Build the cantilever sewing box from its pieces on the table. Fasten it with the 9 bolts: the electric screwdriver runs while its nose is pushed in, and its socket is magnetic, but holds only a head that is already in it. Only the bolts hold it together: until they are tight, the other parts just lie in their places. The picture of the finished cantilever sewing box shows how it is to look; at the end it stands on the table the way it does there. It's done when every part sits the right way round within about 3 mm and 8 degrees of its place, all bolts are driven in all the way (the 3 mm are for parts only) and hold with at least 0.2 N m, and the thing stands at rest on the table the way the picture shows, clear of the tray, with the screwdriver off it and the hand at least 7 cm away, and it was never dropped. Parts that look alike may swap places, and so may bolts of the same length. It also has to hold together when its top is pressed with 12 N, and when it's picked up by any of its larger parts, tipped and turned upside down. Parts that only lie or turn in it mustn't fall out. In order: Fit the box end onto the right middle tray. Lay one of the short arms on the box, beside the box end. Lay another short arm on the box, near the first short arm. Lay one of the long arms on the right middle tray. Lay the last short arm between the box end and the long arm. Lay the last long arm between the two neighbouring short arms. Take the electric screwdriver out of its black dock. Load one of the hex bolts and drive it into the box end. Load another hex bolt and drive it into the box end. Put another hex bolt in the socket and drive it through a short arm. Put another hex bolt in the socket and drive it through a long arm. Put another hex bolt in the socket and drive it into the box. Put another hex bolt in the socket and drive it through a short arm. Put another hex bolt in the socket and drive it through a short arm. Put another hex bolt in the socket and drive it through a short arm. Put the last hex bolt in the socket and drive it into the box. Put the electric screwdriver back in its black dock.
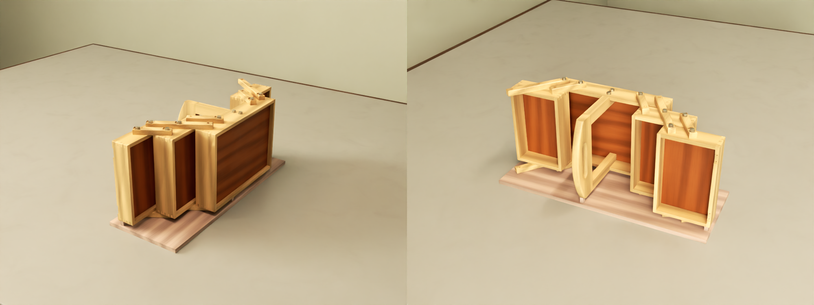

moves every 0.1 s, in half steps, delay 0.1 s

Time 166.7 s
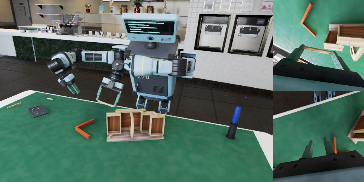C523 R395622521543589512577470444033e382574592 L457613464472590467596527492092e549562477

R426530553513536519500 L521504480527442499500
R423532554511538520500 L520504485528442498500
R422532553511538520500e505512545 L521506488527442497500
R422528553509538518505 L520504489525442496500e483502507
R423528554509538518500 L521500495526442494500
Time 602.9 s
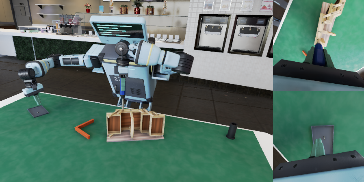C523 R341640512524597505448517416000e339586588 L479592471500600500513500401028e554554468

R582458438500484476500e501510435
R584458439500484476500
R581456440500484476500 L500510500
R579458438498484474500
R579458438497484473500
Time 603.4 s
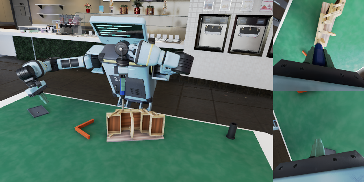C523 R363628496544589510466526410000e340589569 L479592471501600500513500401028e554554468

R581458440497484473500
R582456438496486475500e521502427
R584462442496486475500 L501510498
R587470449495486472500
R594482456493486471500 L500510500
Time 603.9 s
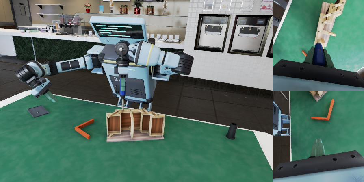C523 R386618481563576514487529405000e347592550 L479592470500600500513500401028e554555468

R601494463493486471500
R605498468492486470500e529524459
R604498470492488470500
R603498472491488472500
R603500472491490472500
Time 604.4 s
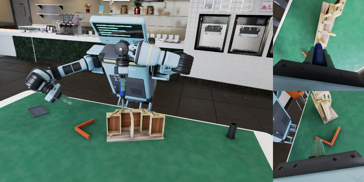C523 R412618473578560518504523403000e355599539 L479593471500600500513500401028e554555468

R601498470489490470500 L500510500
R598500471489490470500
R598500471489492470500
R599496469489494470500e551532462 L500510500
R598496471488494472500
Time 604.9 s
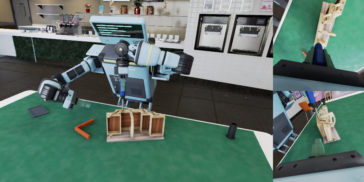C523 R439617466590539520517510402000e368609528 L479593471501600500513500401028e554555468

R594498473489494473500
R581504481492496477500
R562512487493498485500
R545522495 L500510500
R532524503500500497500
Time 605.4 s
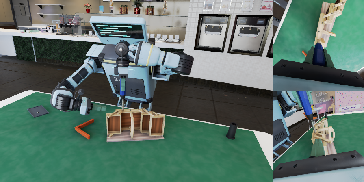C523 R459619461595525521522500402000e381616522 L479593471500600500513500401028e554555468

R519524504
R512518501
R506512499 L500510500
hold
R498504499
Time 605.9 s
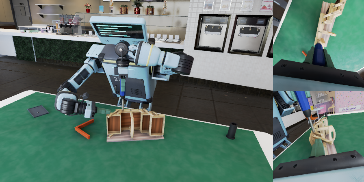C523 R462623462595524521522500402000e383618522 L479593471500600500513500401028e554555468

hold
hold
L500510500
hold
hold
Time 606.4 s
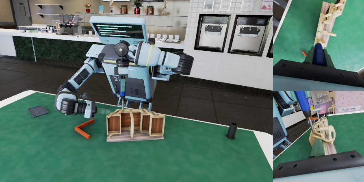C523 R462623462595523521522500402000e383618522 L479593471500600500514499401028e554555468

hold
hold
hold
hold
hold
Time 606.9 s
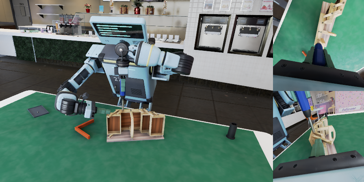C523 R462623462595523521522500402000e383618522 L479593471500600500513499401028e554555468

hold
hold
hold
hold
hold
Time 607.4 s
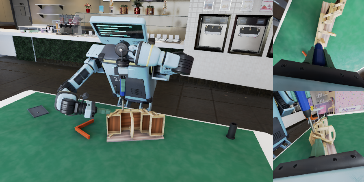C523 R462623462595523521522500402000e383618522 L479593471500600500513499401028e554555468

L500508500
L500500500
L501492498
L501488498
L500480500
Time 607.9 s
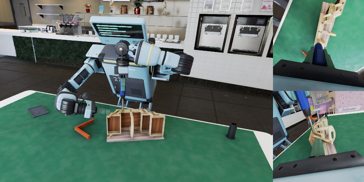C523 R462623462595523521522500402000e383618522 L479592470500600500513500401028e554555468

L500466500500498500500
R497502500 L496462502500492500500
R486490500 L488464511500476500500e488468511
R474476502e479482502 L479470520500456500500
R473474525 L472482529500440500500
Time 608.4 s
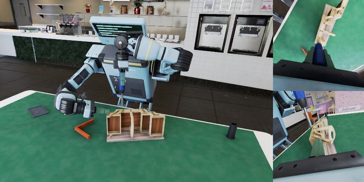C523 R460621462595524521522500402000e381617522 L477583472500600500531500405028e551548470

R479486551501500496500 L470494533500430500500
R492510575502500494500 L469500534500428500500
R502524589502500494500 L468498536500426500500
R506530597503498492500 L469498537500426500500e473466518
R508528591501498491500 L469498534500426500500
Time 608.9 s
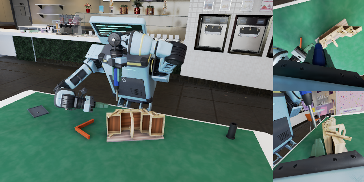C523 R458623482596519521522500402000e369625538 L468583482500600500583500445028e544540473

R506520568 L470498533500428500500
R504512544500500497500e483506535 L471498531500428500500
R501506520501500498500 L471498531499430502500e470486508
L472498529499436502500
L481500521500452500500
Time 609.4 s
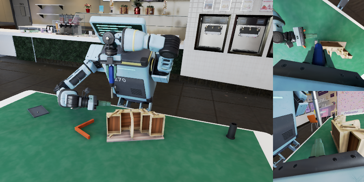C523 R458626492596516521522500402000e366628546 L460583491500600499600500507028e536535477

L488498514500468500500e486500502
L494498508502484501500
hold
hold
hold
hold
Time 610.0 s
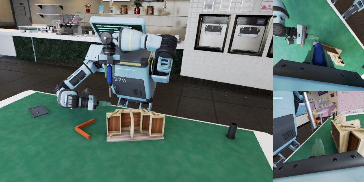C523 R459626492596516522522500402000e366628546 L458583492500600500598500522028e534535477

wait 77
R497500500500500500514
R482498497500500500508
R460496494500500503508
R431502501505502513500
R410512510509504526500
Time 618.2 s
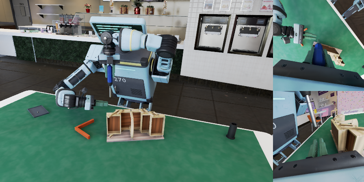C523 R448626492595522521521504402009e362625548 L459583492500600500598500522028e534535477

R400520518512506532500
R397524521514506536500 L500498500
R396526523514508539500
R395526525511510540500
R397522526510510538500e464446545
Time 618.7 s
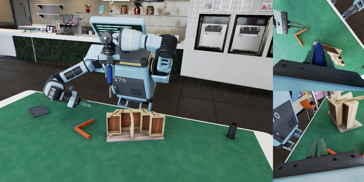C523 R422632498585549518510519402009e349612560 L459583492500600500598500522028e534535477

R398520524511512537500
R396520523511514537500
R396520523510514538500
R397516521508514537500
R396516520506514536500
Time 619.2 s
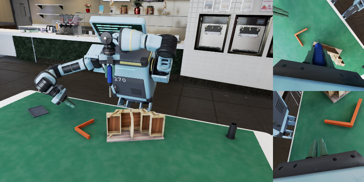C523 R391638504564576513487528405009e342600572 L459583492500600500598500522028e534535477

R396516520506516536500
R396518523505518538500
R395518525504518537500
R394516523502520536500
R395516522502520536500
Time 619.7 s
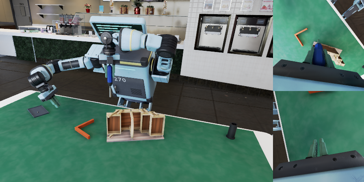C523 R362642510537593508461523411009e339593583 L458583492500600500598500522028e534535477

R395516522500520534500
R395516522498520535500
R396514520498520535500
R401518519496520534500
R410522518497518529500
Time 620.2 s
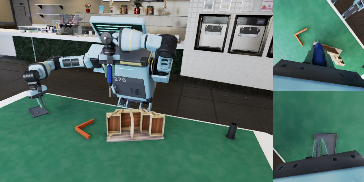C523 R335647516508600501440506420009e339588591 L458583492500600500598500522028e534535477

R438524513498512520500
R468524507499506512500
R489514502
R499504502499502502500
hold
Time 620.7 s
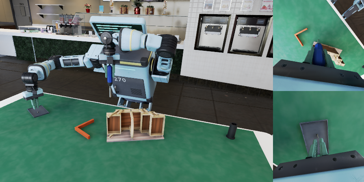C523 R328651517500600500437500423009e339588593 L458583492500600500598500522028e534535477

hold
hold
hold
hold
R500500500
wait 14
R500508500
R500520503500504500500
R500528503
R500528503500502500500
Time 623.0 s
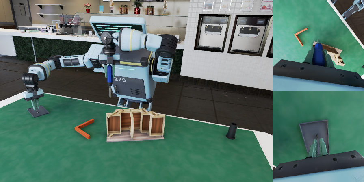C523 R328654517500600500435500424009e339589593 L459583492500600500598500522028e534535477

R500522500500502500500
R500514500
R501506498
R501504498
R500504500
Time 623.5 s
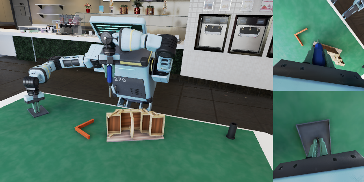C523 R328658517500600500434500425009e339590593 L458583492500600500598500522028e534535477

hold
hold
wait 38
R500502500500500500491
hold
hold
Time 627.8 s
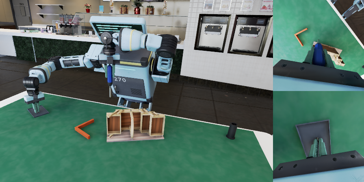C523 R328658517500600500434500425002e339590593 L459583492500600500598500522028e534535477

hold
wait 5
R500492500
R503482500
R518470495500496493500e498488499
R542464493502492487500
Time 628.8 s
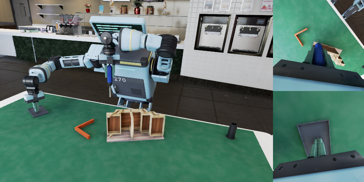C523 R331654517503600501436503423002e339588593 L458583492500600500598500522028e534535477

R570468488502486480500
R593480482502480472500
R603484482505478469500
R604484480504480466500
R604482480501480467500
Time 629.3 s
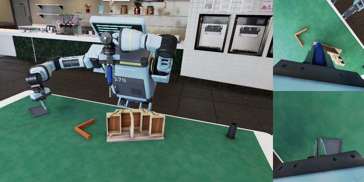C523 R354648513526596505451518415002e339591587 L458583492500600500598500522028e534535477

R604482480500480466500e501514467
R604480480500480466500
R604480480498482467500
R606480481497482466500
R604480480495482465500
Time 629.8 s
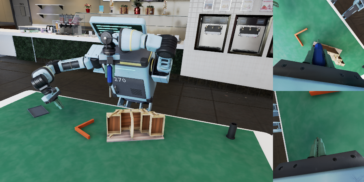C523 R385642507555582512478529407002e340597577 L458583492500600500598500522028e534535477

R604478480494484464500
R603478479492484465500
R601480480492486465500
R600480479492486465500
R599478481491488467500e521532459
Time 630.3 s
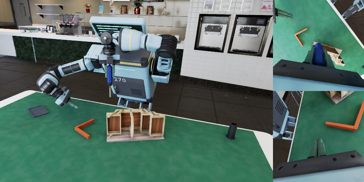C523 R413637501577562517501526403002e345606566 L458583492500600500598500522028e534535477

R599478481491490467500
R599478481490490466500
R597480480490490466500
R594478480488492465500
R594476480487494466500
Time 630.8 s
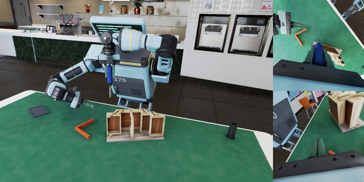C523 R437631497590540520515515402002e353617555 L458583492500600500598500522028e534535477

R593478482487494466500
R590478482488494468500e551542462
R572482484491496474500
R551488489494498481500
R526494494
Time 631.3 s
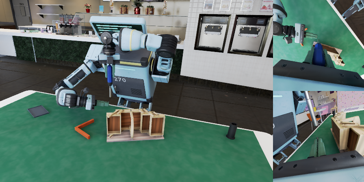C523 R459626492596516522522501402002e365628546 L459583492500600500598500522028e534535477

R508498499498500496500
hold
hold
hold
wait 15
L500502500
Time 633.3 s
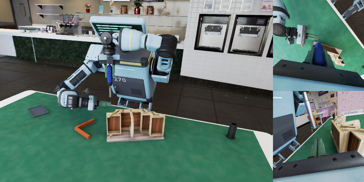C523 R459626492596516521522500402002e366628546 L458583492500600500598500522028e534535477

L500514500
L500524500
L500528500
L500524500
L500516500
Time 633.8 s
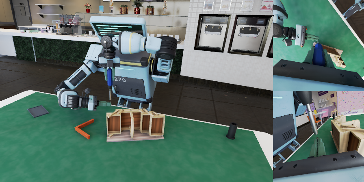C523 R459626492596516521522500402002e366628546 L458589492500600500598500521028e534537475

L500510500500502500500
L500508500500510500500
L500506500500520500500
L499502502498532499500
R500498500 L499502502498544499500
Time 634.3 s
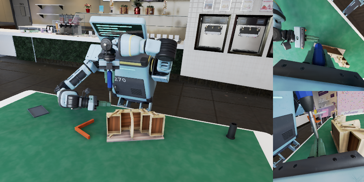C523 R459626492596516521522500402002e366628546 L458591492500600500600500507028e533540474

L500500503500558500500
L503502502500568500500
L504502498500574500500e500520490
L502502497501578498500
L500502497500582500500
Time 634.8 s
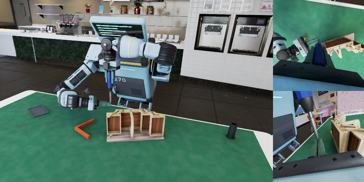C523 R459626492596516521522500402001e366628546 L459591492500600500584500446028e532545471

L498502499500584500500
L498502499500584500500e493520493
L500502500500580500500
L502502501499572502500
L502502501499556502500
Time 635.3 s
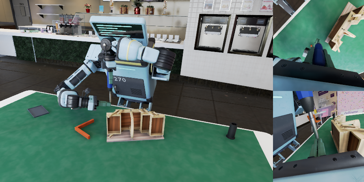C523 R459626492596516521522500402002e366628546 L459591492500600500525500403028e531552469

L500502500500528500500
hold
hold
hold
hold
